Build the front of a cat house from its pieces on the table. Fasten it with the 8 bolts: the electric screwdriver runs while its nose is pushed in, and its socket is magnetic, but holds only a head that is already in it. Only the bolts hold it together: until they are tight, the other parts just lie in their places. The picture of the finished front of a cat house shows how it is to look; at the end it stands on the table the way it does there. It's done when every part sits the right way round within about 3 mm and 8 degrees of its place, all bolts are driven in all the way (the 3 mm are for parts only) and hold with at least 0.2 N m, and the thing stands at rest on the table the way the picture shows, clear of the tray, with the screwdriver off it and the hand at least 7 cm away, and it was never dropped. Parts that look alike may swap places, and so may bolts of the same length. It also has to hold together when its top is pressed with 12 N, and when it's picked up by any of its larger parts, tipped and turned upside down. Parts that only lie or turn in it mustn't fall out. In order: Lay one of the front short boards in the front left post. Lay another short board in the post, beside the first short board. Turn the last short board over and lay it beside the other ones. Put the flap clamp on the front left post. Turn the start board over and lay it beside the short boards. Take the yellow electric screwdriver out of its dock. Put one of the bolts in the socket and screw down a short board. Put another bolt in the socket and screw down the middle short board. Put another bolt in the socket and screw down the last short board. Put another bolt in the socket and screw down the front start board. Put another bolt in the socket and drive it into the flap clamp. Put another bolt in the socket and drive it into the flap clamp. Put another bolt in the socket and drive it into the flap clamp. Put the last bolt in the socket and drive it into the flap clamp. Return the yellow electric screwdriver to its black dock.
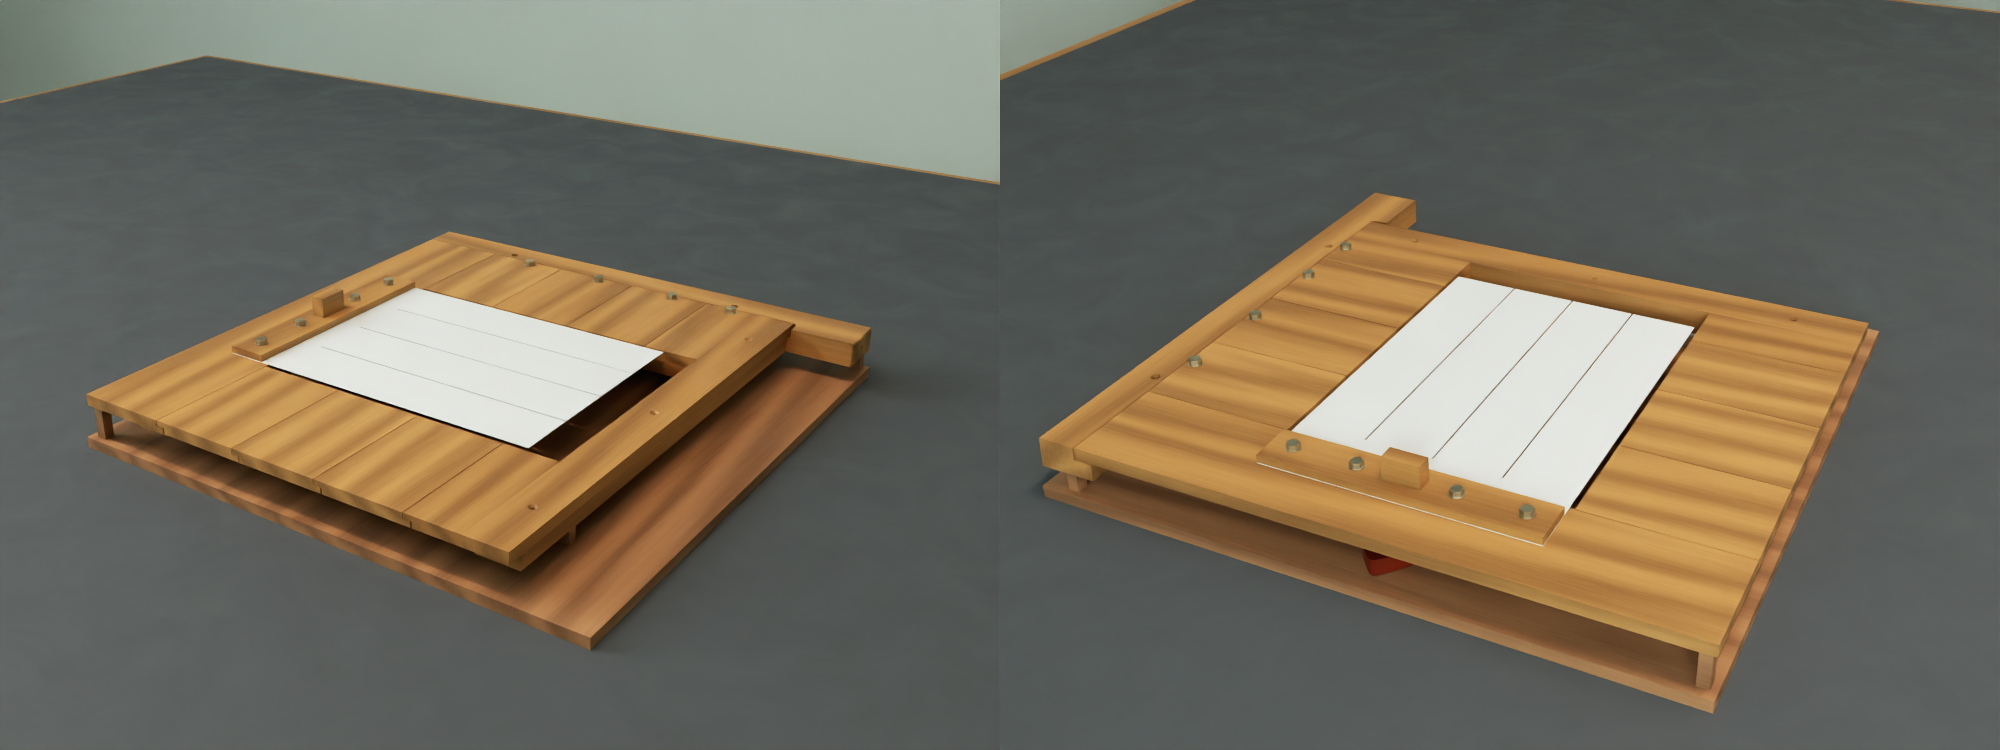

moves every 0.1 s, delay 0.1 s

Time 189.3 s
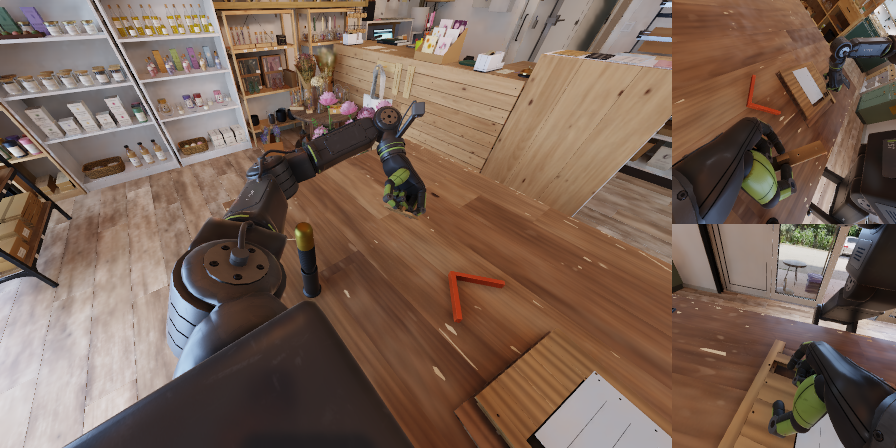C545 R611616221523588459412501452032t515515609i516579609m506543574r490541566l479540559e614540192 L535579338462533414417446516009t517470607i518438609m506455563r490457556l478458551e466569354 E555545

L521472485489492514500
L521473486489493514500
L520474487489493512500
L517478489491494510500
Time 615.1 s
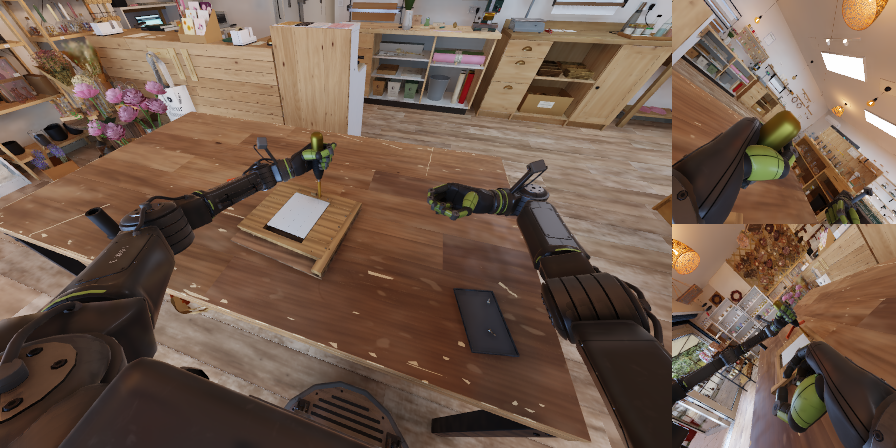C547 R558591347418513444444500583006t517532606i518562608m506544574r490540566l479539559e591579283 L502584396596495474475515404000t536437602i520465572m505466572r492471567l479472567e419577318 E517547

Lr498485487
hold
hold
hold
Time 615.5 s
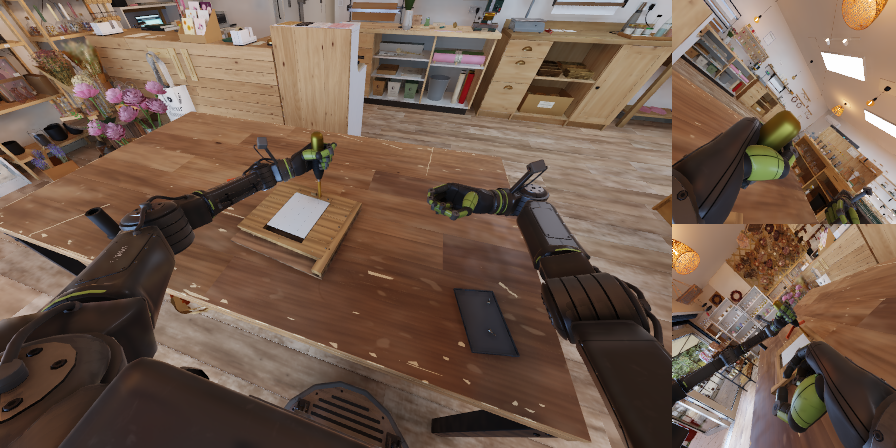C547 R558591347418513444444500583006t517532606i518562608m506544574r490540566l479539559e591579283 L502584396596495474475515404000t536437602i520465572m505466572r491471567l479472567e419577318 E517547

hold
hold
hold
hold
Lm501489483
hold
hold
Lm500489483
hold
hold
hold
Lr497485487
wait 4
Lm499489483r498485487
hold
hold
L499502499500499500500
L500501500500498500500m500489483
L500499500500497500500r499485487
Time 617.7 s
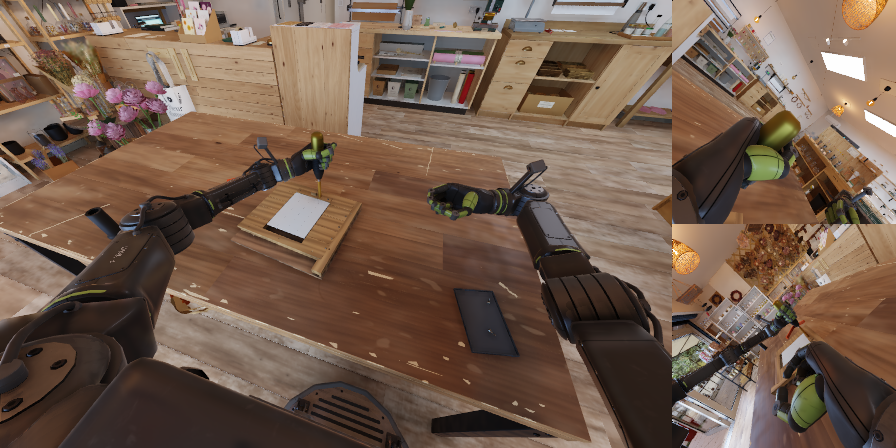C547 R558591347418513444444500583006t517532606i518562608m506544574r490540566l479539559e591579283 L502583396596495474475515404000t536437602i520465572m505466572r491471567l479472567e419577318 E517547

L500496500500496500500
L500494500
L499491499
L499489498
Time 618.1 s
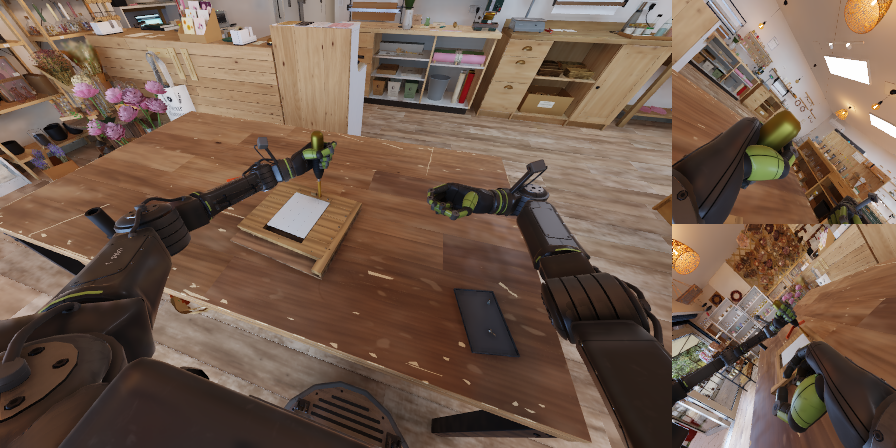C547 R558591347418513444444500583006t517532606i518562608m506544574r490540566l479539559e591579283 L502583396597495478479515403000t536437602i520465572m505466572r491471567l479472567e417578317 E517547

hold
L501496498
hold
hold
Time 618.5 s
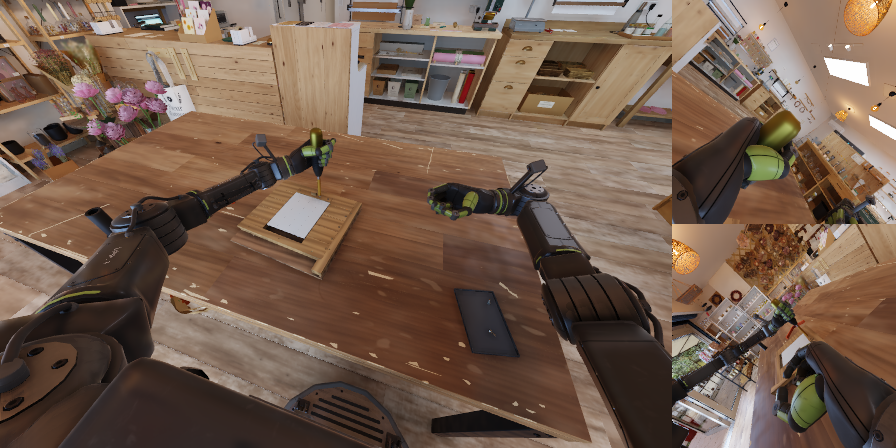C547 R558591347418513444444500583006t517532606i518562608m506544574r490540566l479539559e591579283 L502581396597494478479515403000t536437602i520465572m505466572r491471567l479472567e416577317 E517547

hold
hold
L501492498
L501484498
